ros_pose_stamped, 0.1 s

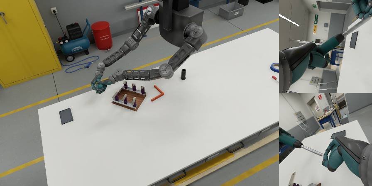R 702 -169 122, 11 87 -48, 99 -15 -4, 0, tips 18 39 106, 19 51 108, 7 44 66, -10 42 59. L 762 -17 229, 72 41 -55, -67 63 -40, 0, tips 36 -63 103, 19 -36 69, 6 -35 69, -9 -32 63. Base. Camera 1077 1098 1340, -36 -60 -71, -81 58 -8
right_pose: {position: {x: 0.7020, y: -0.1693, z: 0.1216}, orientation: {x: -0.659, y: -0.551, z: -0.377, w: 0.347}}
right_gripper: {position: 0.0000}
right_thumb: {thumb_x: 0.0181, thumb_y: 0.0390, thumb_z: 0.1058}
right_index: {index_x: 0.0193, index_y: 0.0510, index_z: 0.1079}
right_middle: {middle_x: 0.0066, middle_y: 0.0445, middle_z: 0.0661}
right_ring: {ring_x: -0.0098, ring_y: 0.0415, ring_z: 0.0590}
left_pose: {position: {x: 0.7621, y: -0.0166, z: 0.2294}, orientation: {x: -0.431, y: 0.769, z: 0.003, w: 0.472}}
left_gripper: {position: 0.0000}
left_thumb: {thumb_x: 0.0355, thumb_y: -0.0633, thumb_z: 0.1030}
left_index: {index_x: 0.0193, index_y: -0.0361, index_z: 0.0692}
left_middle: {middle_x: 0.0056, middle_y: -0.0351, middle_z: 0.0687}
left_ring: {ring_x: -0.0094, ring_y: -0.0325, ring_z: 0.0628}
base: {forward: 0.0000, left: 0.0000, turn_left: 0.000}

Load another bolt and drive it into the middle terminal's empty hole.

right_pose: {position: {x: 0.7029, y: -0.1697, z: 0.1224}, orientation: {x: -0.659, y: -0.551, z: -0.377, w: 0.347}}
right_thumb: {thumb_x: 0.0185, thumb_y: 0.0420, thumb_z: 0.1040}
right_index: {index_x: 0.0201, index_y: 0.0485, index_z: 0.1067}
right_middle: {middle_x: 0.0065, middle_y: 0.0445, middle_z: 0.0661}
right_ring: {ring_x: -0.0097, ring_y: 0.0415, ring_z: 0.0589}
left_pose: {position: {x: 0.7628, y: -0.0190, z: 0.2294}, orientation: {x: -0.427, y: 0.770, z: -0.003, w: 0.474}}
left_thumb: {thumb_x: 0.0346, thumb_y: -0.0654, thumb_z: 0.1020}
left_index: {index_x: 0.0203, index_y: -0.0441, index_z: 0.0572}
left_middle: {middle_x: 0.0055, middle_y: -0.0461, middle_z: 0.0597}
left_ring: {ring_x: -0.0102, ring_y: -0.0405, ring_z: 0.0530}
